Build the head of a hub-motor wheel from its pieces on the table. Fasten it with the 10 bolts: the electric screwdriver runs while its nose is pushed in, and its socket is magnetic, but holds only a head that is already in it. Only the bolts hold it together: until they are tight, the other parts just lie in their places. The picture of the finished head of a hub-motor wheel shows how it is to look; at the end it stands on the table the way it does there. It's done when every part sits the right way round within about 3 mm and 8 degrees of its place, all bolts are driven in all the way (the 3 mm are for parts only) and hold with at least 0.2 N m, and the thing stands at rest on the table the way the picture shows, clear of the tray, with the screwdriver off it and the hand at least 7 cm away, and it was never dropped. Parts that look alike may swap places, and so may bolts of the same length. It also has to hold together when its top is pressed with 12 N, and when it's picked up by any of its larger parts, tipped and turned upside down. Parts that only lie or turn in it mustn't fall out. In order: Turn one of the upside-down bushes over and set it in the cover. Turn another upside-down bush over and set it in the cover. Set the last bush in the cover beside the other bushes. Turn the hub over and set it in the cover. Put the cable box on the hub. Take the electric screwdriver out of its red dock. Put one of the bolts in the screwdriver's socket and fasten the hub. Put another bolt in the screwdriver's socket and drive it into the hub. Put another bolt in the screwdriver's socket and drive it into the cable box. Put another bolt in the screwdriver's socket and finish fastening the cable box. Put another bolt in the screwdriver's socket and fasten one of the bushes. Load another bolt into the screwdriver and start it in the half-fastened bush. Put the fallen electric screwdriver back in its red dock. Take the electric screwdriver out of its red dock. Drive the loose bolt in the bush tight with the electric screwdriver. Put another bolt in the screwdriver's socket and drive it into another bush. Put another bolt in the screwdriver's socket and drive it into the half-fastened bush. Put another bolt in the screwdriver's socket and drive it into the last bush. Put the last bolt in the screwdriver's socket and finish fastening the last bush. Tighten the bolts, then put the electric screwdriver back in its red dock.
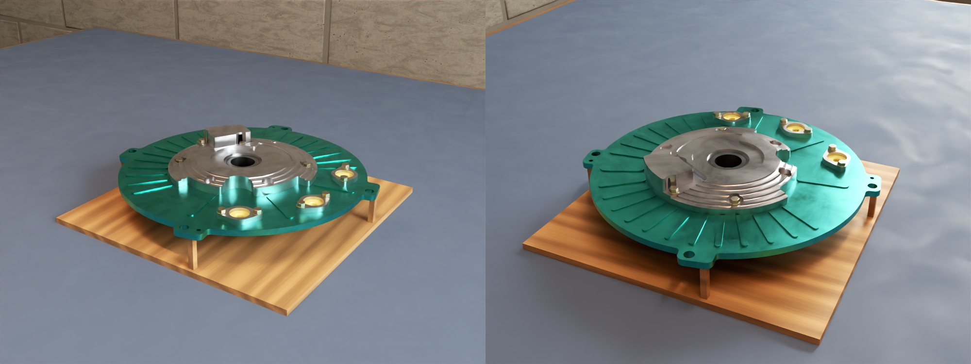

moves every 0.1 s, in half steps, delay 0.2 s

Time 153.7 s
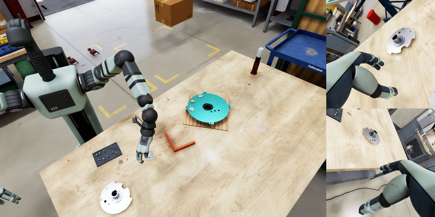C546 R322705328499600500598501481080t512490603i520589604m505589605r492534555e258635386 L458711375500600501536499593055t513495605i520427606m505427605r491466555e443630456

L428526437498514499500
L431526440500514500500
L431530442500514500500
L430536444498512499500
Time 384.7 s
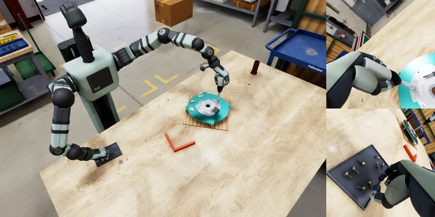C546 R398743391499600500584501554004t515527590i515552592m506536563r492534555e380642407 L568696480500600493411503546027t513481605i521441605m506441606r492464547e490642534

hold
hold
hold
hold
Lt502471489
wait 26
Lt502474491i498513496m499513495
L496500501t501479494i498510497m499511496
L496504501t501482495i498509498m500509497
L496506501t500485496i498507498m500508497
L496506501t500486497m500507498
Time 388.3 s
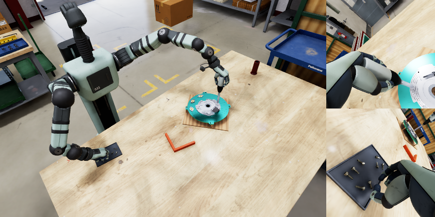C546 R398743391499600500584501554004t515527590i515552592m506536563r492534555e380642407 L568697480500600493411503546027t513481605i520441605m505441606r492464547e490643535

L496508501t500488498i499506499
L496508501t500489498i499505499m500506498
L495510503502500501500
Lt500489498i499504499
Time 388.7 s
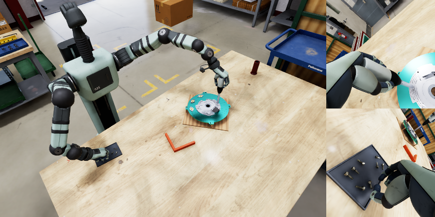C546 R398743391499600500584501554004t515527590i515552592m506536563r492534555e380642407 L568698480500600492411504546028t513482605i520441605m505441606r492464547e490643535

Lt500490498
hold
hold
hold
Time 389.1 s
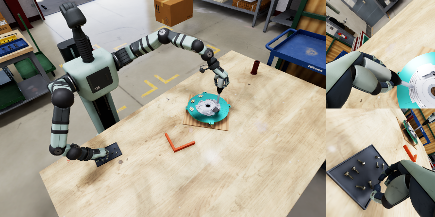C546 R398743391499600500584501554004t515527590i515552592m506536563r492534555e380642407 L568699480500600493411504546028t513482605i520441605m505441605r492464547e490644535

L497508503t499492499m501505499
Lt500496500i500502500m500502500
Lt501500500i500499500m499500500
Lt500501500m500499500
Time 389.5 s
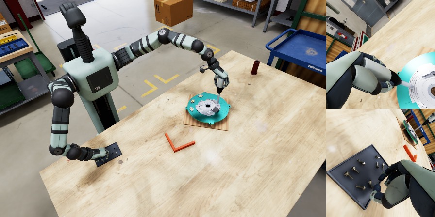C546 R398743391499600500584501554004t515527590i515552592m506536563r492534555e380642407 L568699480500600493411504546029t513482605i520441605m505441606r492464547e490644535

Li500499500
Lt500501500i500499500m500499500
Lt500502500i500498500m500498500
Lt500504500i500497500m500496500
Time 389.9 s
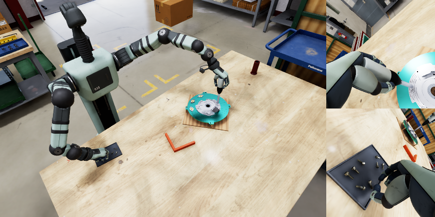C546 R398743391499600500584501554004t515527590i515552592m506536563r492534555e380642407 L568699480500600493411504546032t513483605i520439605m505439606r492464547e490644535

Lm500497500
Lt500502500i500499500
Li500501500
L497508503
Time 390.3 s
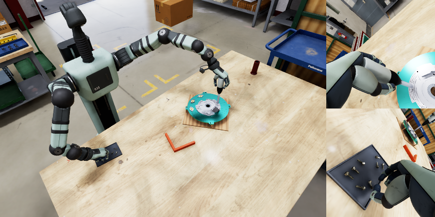C546 R398743391499600500584501554004t515527590i515552592m506536563r492534555e380642407 L568699480500600493411504546038t513487605i520436605m505436606r492464547e490644535

L497508503501500504500t500498499i500500501m501502499r500501504
Lt500494499i500503500m501505499r500502508
L495508503i500505500m500506500
Lt499495500i500506500m500505500
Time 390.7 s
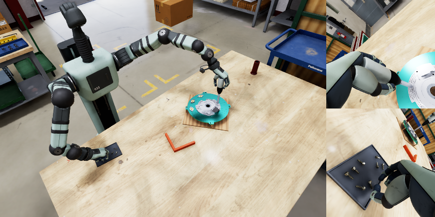C546 R398743391499600500584501554004t515527590i515552592m506536563r492534555e380642407 L568699480499600493411503546036t513486605i520437606m505437605r492465549e490644535

L496506505t499500500i500501500m500501500
L496508505t501488497i499506498m500507497r500500499
Lt502476493i498512496m499512495r500500497
L497510503t503470489i498516495m499516494
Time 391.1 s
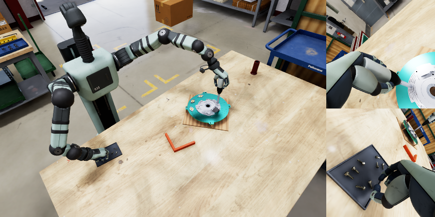C546 R398743391499600500584501554004t515527590i515552592m506536563r492534555e380642407 L568699480499600493411503546031t513483604i520440606m505439606r492466555e490644535

Lr500500498
L497510503t503470489i498517495m500516494r500500498
L497510503501500503500r500500498
Lr500500498
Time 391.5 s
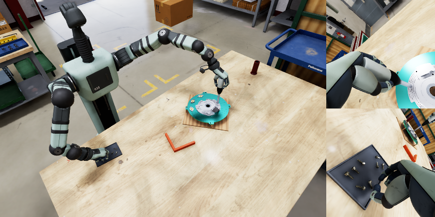C546 R398743391499600500584501554004t515527590i515552592m506536563r492534555e380642407 L568699480499600493411503546027t513480604i520441605m505441605r492466552e490644534

L496510505r500500498
Lr500499498
L497510503r500499498
hold
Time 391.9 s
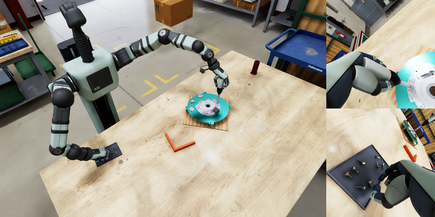C546 R398743391499600500584501554004t515527590i515552592m506536563r492534555e380642407 L568700480499600493411502546027t513480604i520441605m505441605r492466549e491644535

L495512503r500499499
Lt503470488r500499499
hold
hold
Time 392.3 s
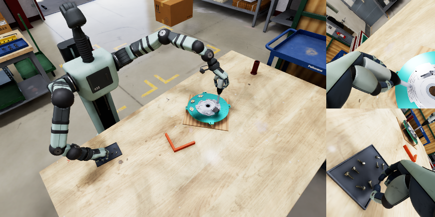C546 R398743391499600500584501554004t515527590i515552592m506536563r492534555e380642407 L568700480499600493411503546027t513480604i520441605m505441605r492464547e491644535

hold
hold
L497512503
hold
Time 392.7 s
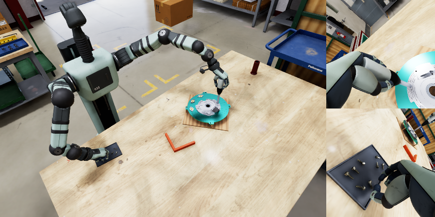C546 R398743391499600500584501554004t515527590i515552592m506536563r492534555e380642407 L568700480499600493411502546027t513480604i520441605m505440605r492464547e491644535

hold
hold
hold
hold
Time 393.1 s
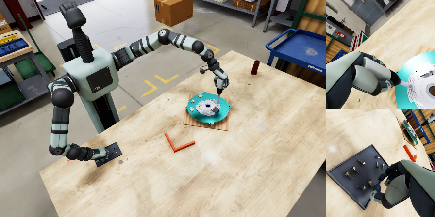C546 R398743391499600500584501554004t515527590i515552592m506536563r492534555e380642407 L568700480499600493411502546027t513480604i520441605m505441605r492464547e491644534

L496512505
hold
hold
L495510503t499470488
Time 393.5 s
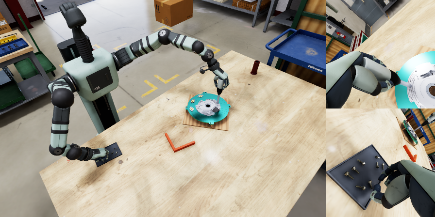C546 R398743391499600500584501554004t515527590i515552592m506536563r492534555e380642407 L568701480499600493411502546027t513480604i520441605m505441605r492464547e491644535

Lt490471489i499519495m501513495
Lt488471488
Li498518495
Lt496470488i497516495
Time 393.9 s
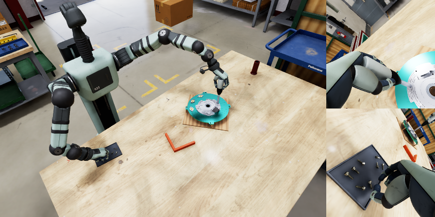C546 R398743391499600500584501554004t515527590i515552592m506536563r492534555e380642407 L568701480499600492411503545026t518480604i521441605m505441605r492464547e491644535

L497506503t500471489i497515495
L497500503
L496490505
L496480505t502472490i498514496
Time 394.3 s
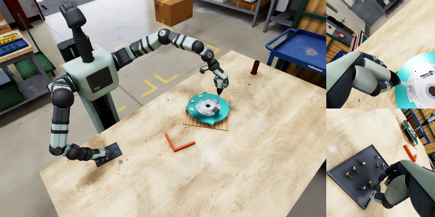C546 R398743391499600500584501554004t515527590i515552592m506536563r492534555e380642407 L568700480499600492411502546027t511480604i521442605m505440605r492464547e491644534

L499474504
L497470501t503472490
L494480500
hold
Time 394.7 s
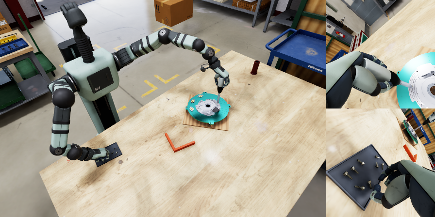C546 R399743391499600500584501554004t515527590i515552592m506536563r492534555e380642407 L568696480498600493411501546027t510481604i521442605m506440605r492464547e490642534

L498496499t504472490
hold
hold
Lt504472490
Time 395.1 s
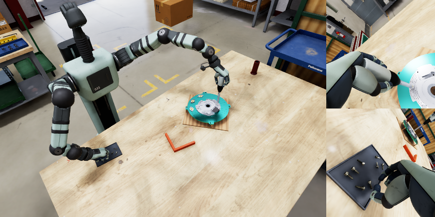C546 R399743391499600500584501554004t515527590i515552592m506536563r492534555e380642407 L569696480498600493411501546027t511481604i521442605m506440605r492464547e490642533

hold
hold
Lt504472490m499515494
hold
Lt505472490
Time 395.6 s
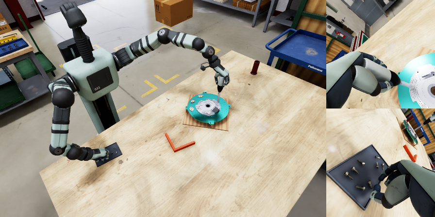C546 R398743391499600500584501554004t515527590i515552592m506536563r492534555e380642407 L568696480498600493411501546027t511481604i521442605m506440605r492464547e490642533

hold
Li497514495
hold
hold
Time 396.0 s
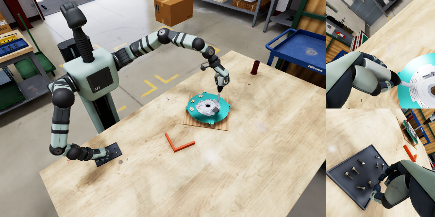C546 R398743391499600500584501554004t515527590i515552592m506536563r492534555e380642407 L568696480498600493411501546027t513481604i521442605m505441605r492464547e490642533

hold
hold
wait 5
R496502501t500498500i500502500
R496508501501496498500
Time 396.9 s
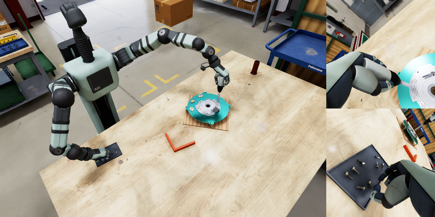C546 R398743391499600500584501554004t515527590i515552592m506536563r492534555e380642407 L568696480498600493411501546027t513481604i520442605m505441605r492464547e490642533

R496514501501492498500
R497522501498490499500
R497524501498490499500
R497520501
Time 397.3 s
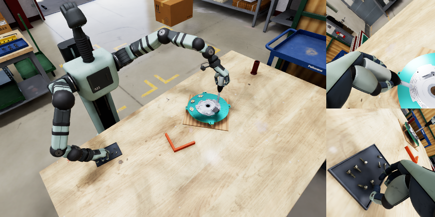C546 R398745391499600500582500557006t514526590i515554592m506536563r492534555e380644406 L568696480498600493411501546027t513481604i520442605m505441605r492464547e490642533

R497514501 Lt503471490
R497508501
R497504501
hold
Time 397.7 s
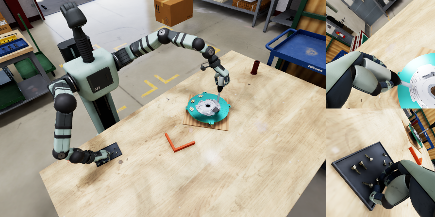C546 R399749391500600500580501560006t514526590i515553591m506536563r492534555e381648405 L568696480498600493411501546027t513481604i520442605m505441605r492464547e490642533

hold
Ri499500501
hold
Rt500502501i500499501
Rt500501500i500499500m500500499
Rt500504499i500497499m500500498r500500499
Rt501506498i501495498m500500497r500500497 Lt502472489
R496500501m500500497
Rt501504498i501496499m500500497
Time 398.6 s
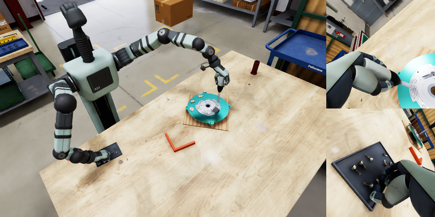C546 R399749391500600500580501560003t514528590i515551590m506536561r492534555e381648405 L568696480498600493411501546027t513481604i520441605m505441605r492464547e490642533

Rt500503499m500500497r500500498
R498500499i500497500r500500498
Rt500503500m500500497r500500498
R497502501i500497499r500500498
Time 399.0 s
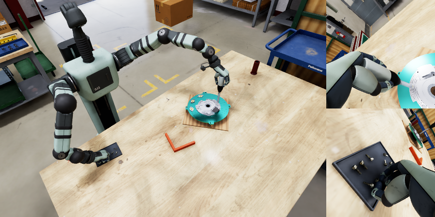C546 R398749391499600500580501560000t515533588i516547589m506536557r492534551e381648405 L568696480498600493411501546027t513481604i520442605m505441605r492464547e490642533

Rt500504499i500497499m500500497r500500498
Rr500500498
R497500501i500496499m500501498r500501498
Ri501496499
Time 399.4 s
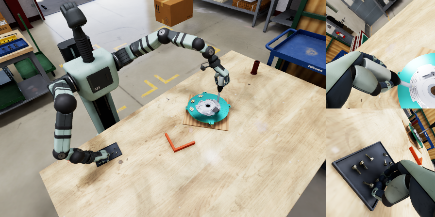C546 R398749391500600500580501560000t515533589i516546590m506536554r492534549e381648405 L568696480498600493411501546027t513481604i520442605m505441605r492464547e490642533

Rt501504499m500501499
Rr499501499
hold
Ri500496498
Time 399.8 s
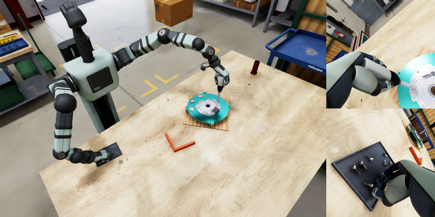C546 R399749391500600500580501560000t515534589i516546590m506537553r492535547e381648405 L568696480498600493411501546027t513481604i520442605m505441605r492464547e490642533

Rr500501500
Rt501506497i501494497e480494489
Rt501509495i502492495
hold
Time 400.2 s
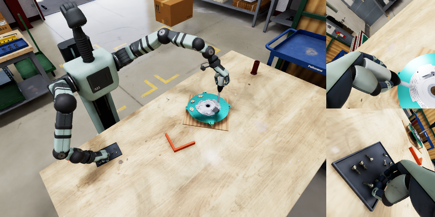C546 R399749391500600500580501560000t515534589i516546590m506538553r491536547e379647404 L569696480498600493411501546027t513481604i520442605m505441605r492464547e490642533

Rt501506498i501494497
Rt501502500i500497499m500500501r500499501 Li497515496
R496502499500500500500m500500503r500499502
Rt501501500i500498499m500499504r500499503
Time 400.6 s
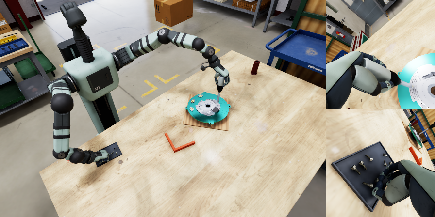C546 R399749391500600500580500560000t515534589i517546590m506538553r491536547e378646404 L568696480498600493411501546027t513481604i520441605m505441605r492464547e490642533

Rr500499503
Rm500500502 Lt503472490
Rt500503499i500497499
hold
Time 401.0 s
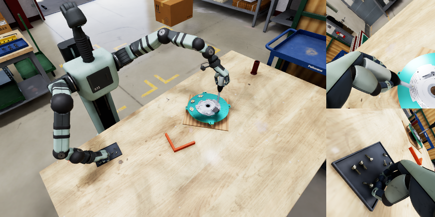C546 R399749391500600500580500560000t515534589i516546590m506537556r491535550e378646404 L568696480498600493411501546027t513481604i519441606m504441605r492464547e490642533

Rt500504498i500496498
Rt501505498i501495498m500500499
Rr500500499
Rt501506497i501494497
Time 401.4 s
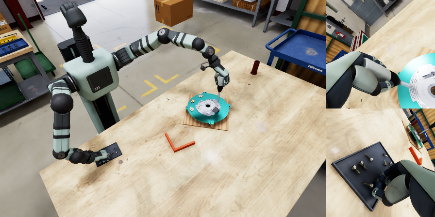C546 R398749391500600500580500560000t515534589i516546590m506537557r491535551e378646404 L568696480498600493411501546027t513481604i519441606m504441605r492464547e490642533

Rm500500499 Li499515495
Rr500501499
Rt501504499i501495498
Rt501502500i501498499 Lt502472489m501514494
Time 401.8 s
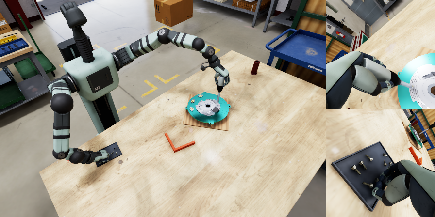C546 R398749391500600500580500560000t515534589i516546590m506537556r491535550e378646404 L568696480498600493411501546027t513481604i520441605m504441605r492464547e490642533

Rm500500501r500499501
Rm500500502r500499502
Ri500497499 Lt502472490
Rt500503499i500496499
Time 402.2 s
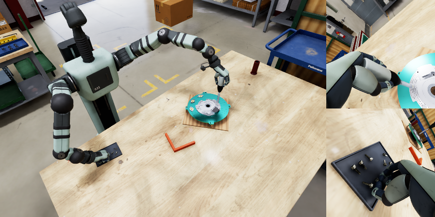C546 R399749391500600500580500560000t515534589i517546590m506537556r491535550e378646404 L568696480498600493411501546027t513481604i520442605m506440605r492464547e490642533

Rt500504498i500496498
Rt501505498i501495498m500500499r500500499 L496494501
R498498499i501495497 L492490499
R498490499t501506497i501494497m500500498 L488484498
R500476500504502499500t501507497i501493496r500501499 L477474494498504499500t503472490
